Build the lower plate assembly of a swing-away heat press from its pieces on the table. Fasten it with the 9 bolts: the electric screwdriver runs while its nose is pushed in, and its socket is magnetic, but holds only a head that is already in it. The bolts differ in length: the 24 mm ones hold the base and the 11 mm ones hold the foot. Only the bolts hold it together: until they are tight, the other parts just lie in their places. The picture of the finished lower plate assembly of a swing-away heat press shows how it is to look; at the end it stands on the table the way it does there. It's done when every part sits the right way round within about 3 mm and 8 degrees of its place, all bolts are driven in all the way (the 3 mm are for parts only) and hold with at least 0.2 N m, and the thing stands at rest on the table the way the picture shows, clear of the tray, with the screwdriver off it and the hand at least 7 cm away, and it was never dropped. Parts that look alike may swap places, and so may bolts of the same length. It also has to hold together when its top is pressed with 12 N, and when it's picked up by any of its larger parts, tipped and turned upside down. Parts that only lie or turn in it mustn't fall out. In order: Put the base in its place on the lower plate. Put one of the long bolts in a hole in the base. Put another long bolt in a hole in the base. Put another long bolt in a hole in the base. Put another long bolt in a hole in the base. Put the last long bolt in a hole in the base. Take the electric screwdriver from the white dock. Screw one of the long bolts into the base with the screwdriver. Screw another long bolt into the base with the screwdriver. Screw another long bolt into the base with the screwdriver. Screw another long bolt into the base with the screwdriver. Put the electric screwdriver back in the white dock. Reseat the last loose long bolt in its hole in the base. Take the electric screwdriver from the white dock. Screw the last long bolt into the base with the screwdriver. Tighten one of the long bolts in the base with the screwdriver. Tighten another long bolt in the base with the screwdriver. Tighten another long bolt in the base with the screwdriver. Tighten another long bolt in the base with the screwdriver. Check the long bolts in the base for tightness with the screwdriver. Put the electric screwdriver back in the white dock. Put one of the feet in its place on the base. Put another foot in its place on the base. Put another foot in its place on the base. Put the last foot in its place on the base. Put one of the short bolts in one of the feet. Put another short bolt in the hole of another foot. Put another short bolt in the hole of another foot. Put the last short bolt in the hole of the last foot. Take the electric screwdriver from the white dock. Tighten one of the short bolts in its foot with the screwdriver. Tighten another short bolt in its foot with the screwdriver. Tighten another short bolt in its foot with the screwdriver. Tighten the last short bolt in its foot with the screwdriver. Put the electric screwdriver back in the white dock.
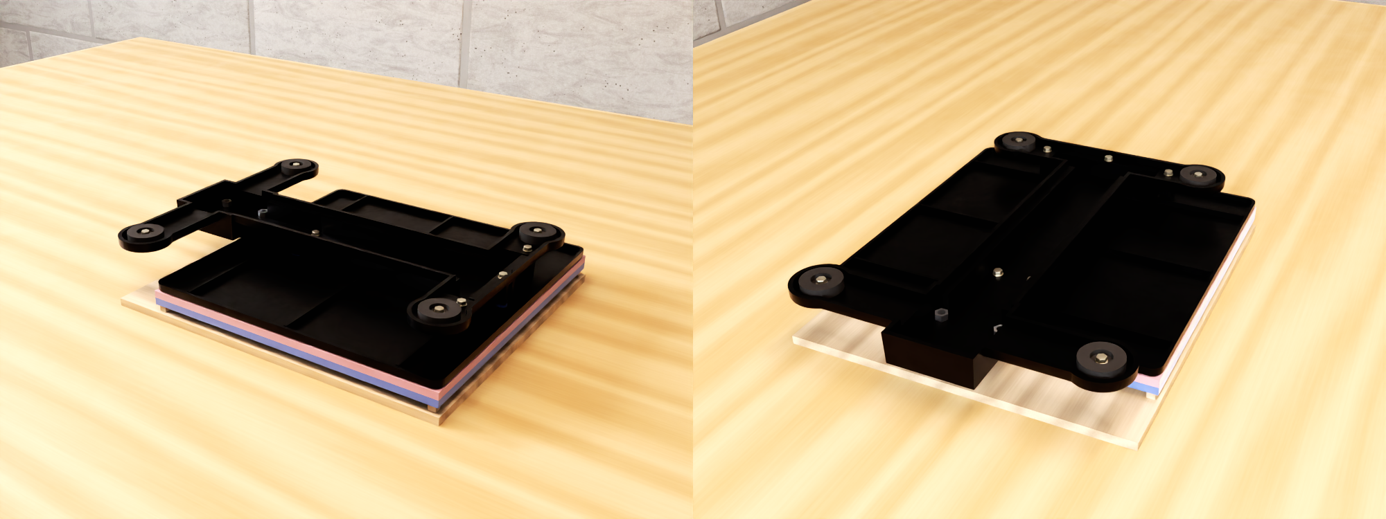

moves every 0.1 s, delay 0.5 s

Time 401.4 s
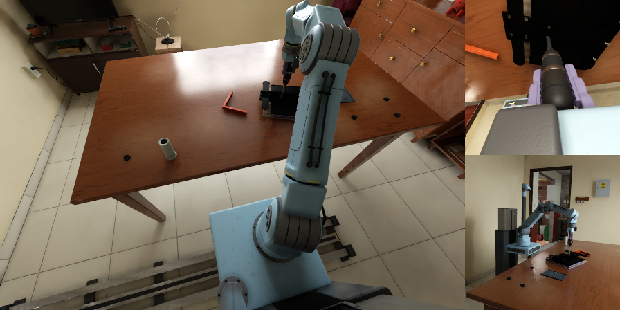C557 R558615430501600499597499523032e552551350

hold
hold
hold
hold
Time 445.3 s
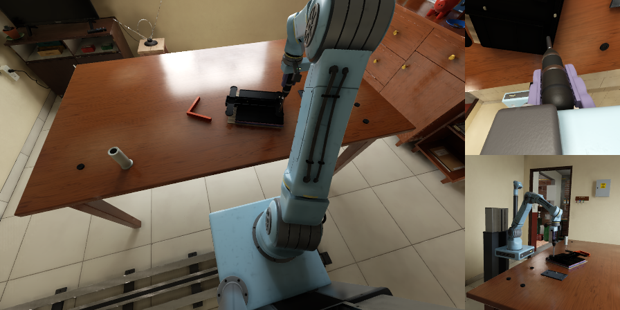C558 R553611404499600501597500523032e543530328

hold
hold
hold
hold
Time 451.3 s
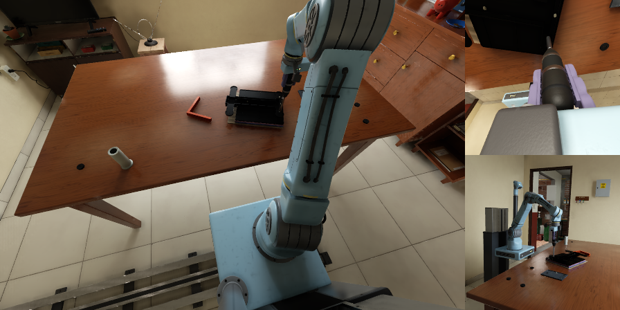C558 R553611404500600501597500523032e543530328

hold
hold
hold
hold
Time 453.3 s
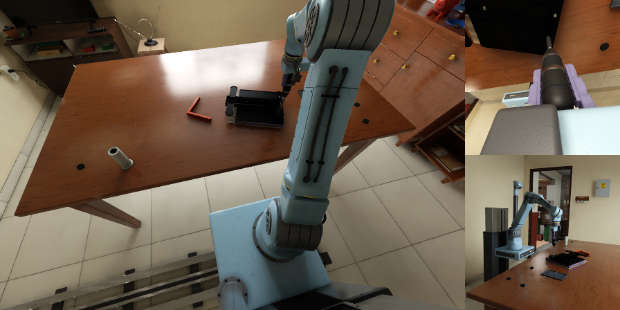C558 R553611404500600501597500523032e543530328

R500506500
hold
R500505500
hold
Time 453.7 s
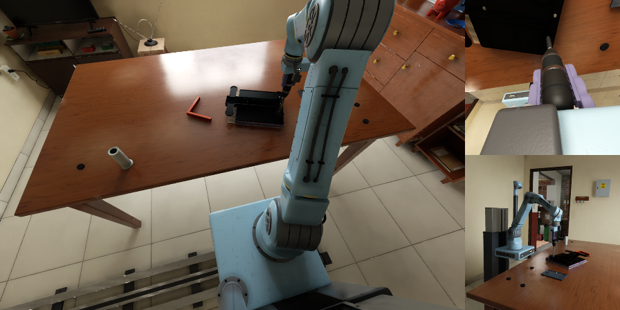C557 R553612404500600501597500523032e543531329

hold
hold
hold
hold
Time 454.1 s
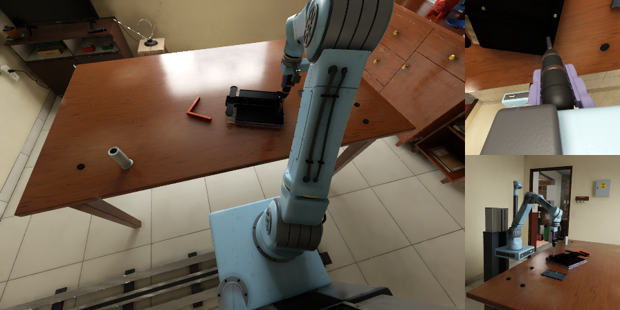C557 R553612404500600501597500523032e543531329

hold
hold
R500505500
hold
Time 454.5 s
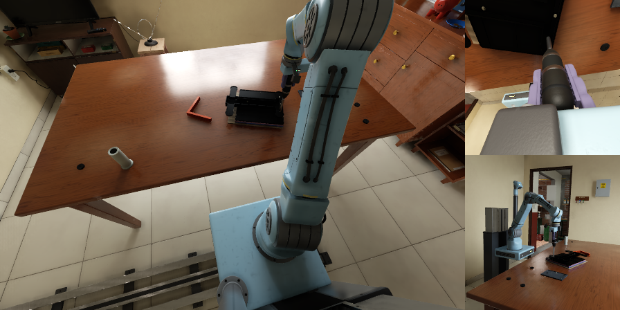C557 R553613404500600501597500523032e543531329

hold
hold
hold
R500502500
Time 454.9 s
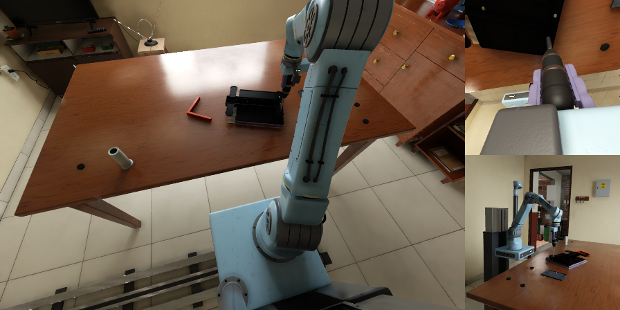C557 R553613404500600501597500523032e543531329

R500499500
R500499500
hold
R500501500
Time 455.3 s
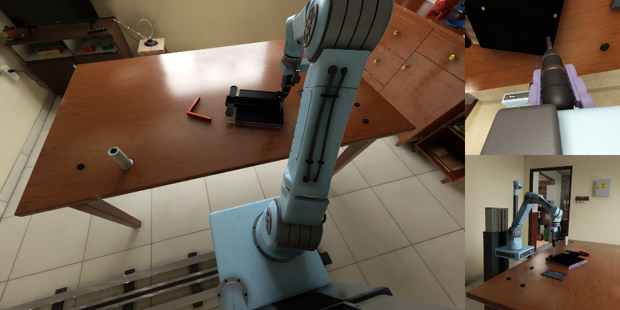C557 R553613404500600501597500523032e543531329

hold
hold
hold
hold
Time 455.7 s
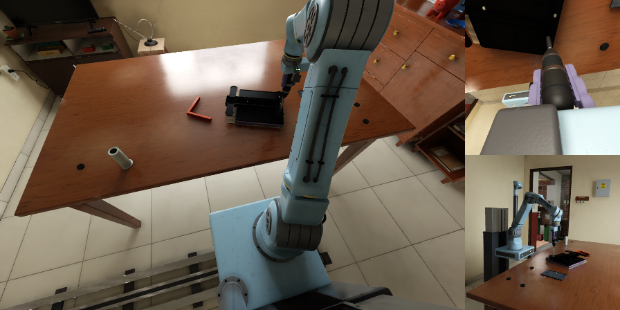C558 R553612404500600501597500523032e543530328

hold
hold
hold
hold
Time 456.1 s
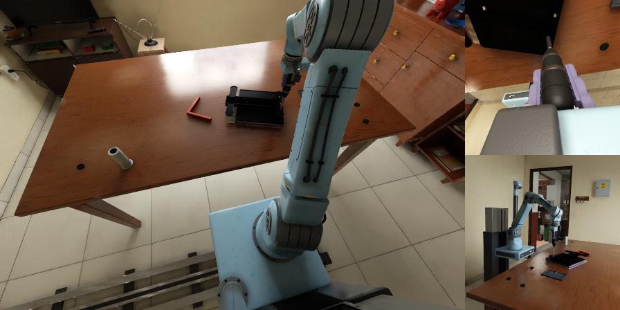C558 R553612404500600501597500523032e543530328

hold
hold
hold
hold
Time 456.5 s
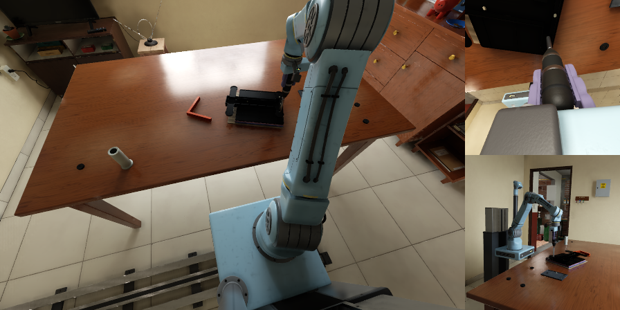C558 R553612404500600501597500523032e543530328

hold
hold
hold
hold
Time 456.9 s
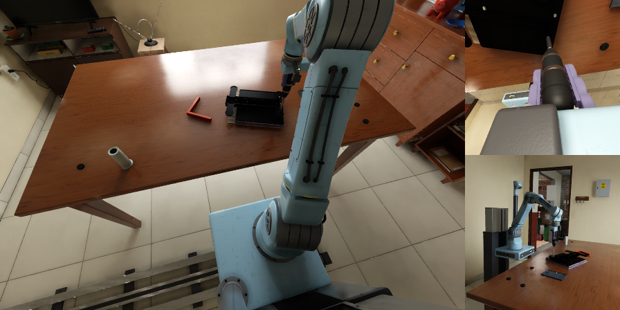C558 R553612404500600501597500523032e543530328

hold
hold
hold
hold
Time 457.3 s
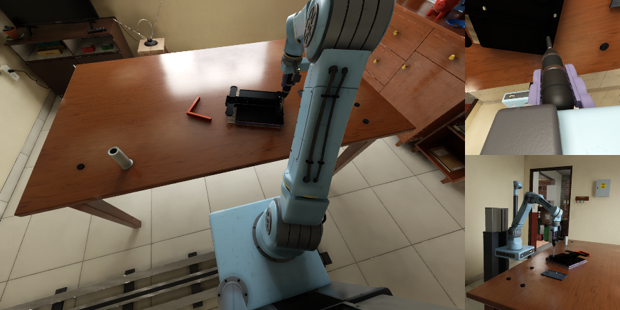C558 R553612404500600501597500523032e543530328

hold
hold
hold
hold
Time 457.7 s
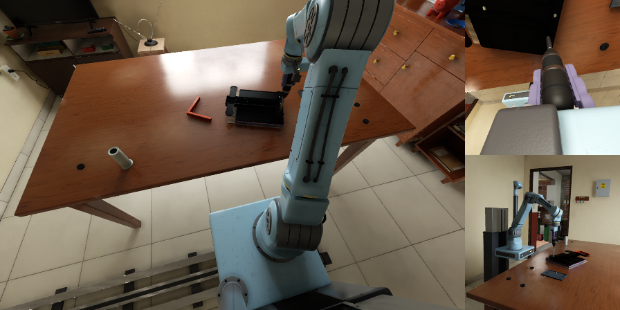C558 R553612404500600501597500523032e543530328

hold
hold
hold
hold
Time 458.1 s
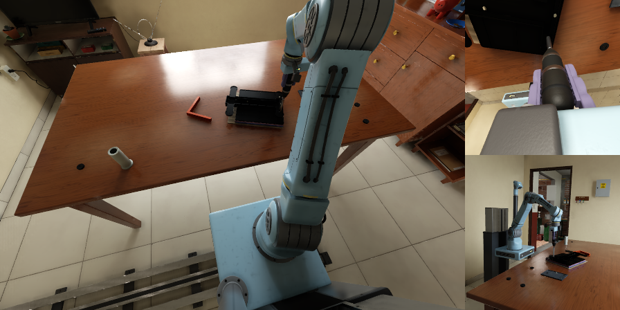C558 R553612404500600501597500523032e543530328

hold
hold
hold
hold
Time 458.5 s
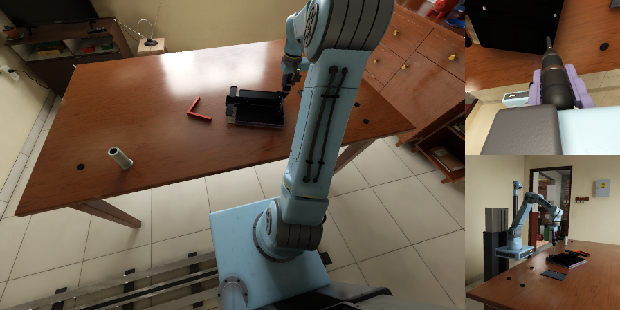C558 R553612404500600501597500523032e543530328

hold
hold
hold
hold
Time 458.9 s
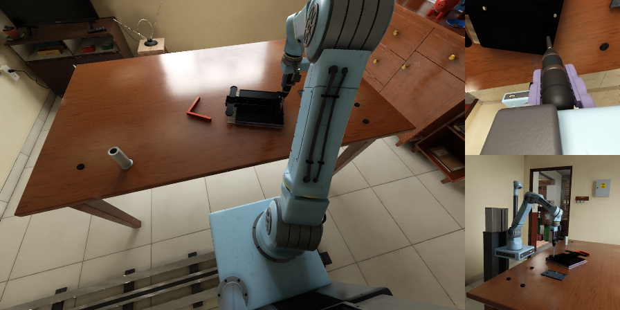C558 R553612404500600501597500523032e543530328

hold
hold
hold
hold
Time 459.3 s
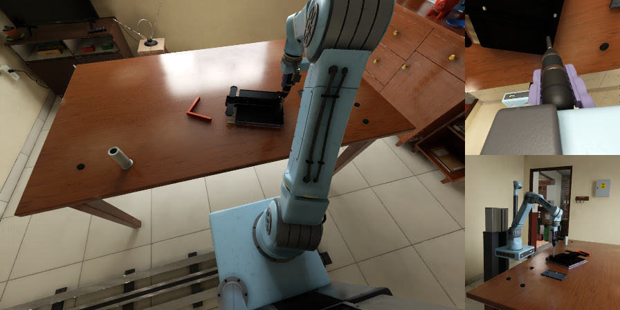C558 R553612404500600501597500523032e543530328

hold
hold
hold
hold
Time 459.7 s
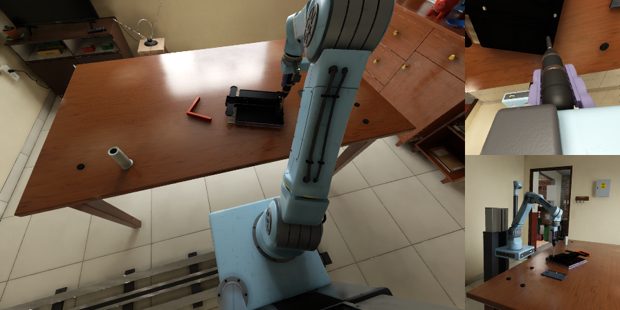C558 R553612404500600501597500523032e543530328

hold
hold
hold
hold
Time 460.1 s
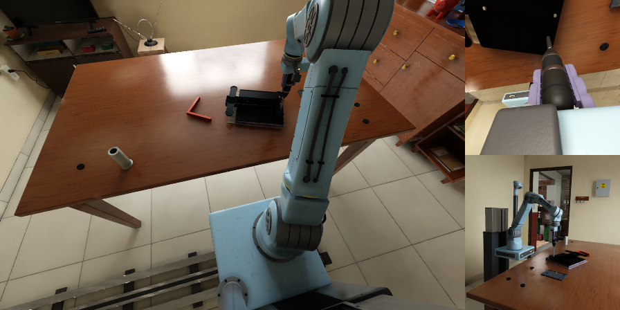C558 R553612404500600501597500523032e543530328

hold
hold
hold
hold
